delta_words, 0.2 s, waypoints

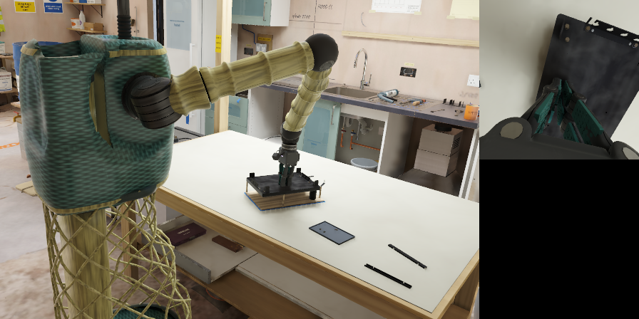R 225 697 1684, -3 100 -1, -36 0 93, 6. Base. Camera 800, 1 34 94, 100 -4 0

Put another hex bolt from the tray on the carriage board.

R down 3 tipaway 0 close 1 B500500500
